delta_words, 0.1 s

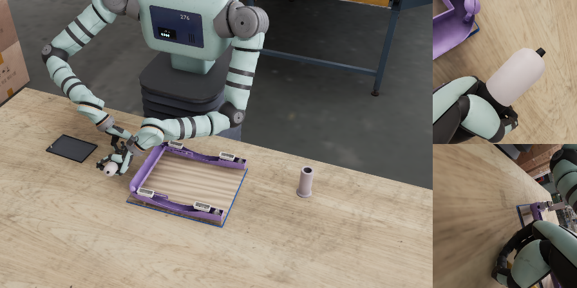R -308 1132 1288, 0 95 -31, 100 1 2, 0, tips 16 33 90, 16 43 92, 6 37 53. L -360 1069 1160, -100 8 -1, -8 -92 38, 0, tips 13 -31 102, 17 -37 103, 4 -35 101. Base. Camera 1132, 0 64 77, 100 -1 0

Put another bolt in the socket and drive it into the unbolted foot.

R near 1 tipaway 0 open 1t502512493i502489493m500500501 L down 1 away 5 tipaway 0t505484494i497523485m500500500 B500500500
